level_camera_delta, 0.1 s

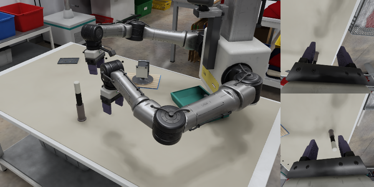R -206 587 1147, 4 100 -4, -35 -3 -94, 60. L -118 663 948, -4 100 3, -60 0 -80, 64. Base. Camera 899, 0 53 85, 100 1 0

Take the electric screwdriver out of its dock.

R453508507498533497500 L500499500 B500500500
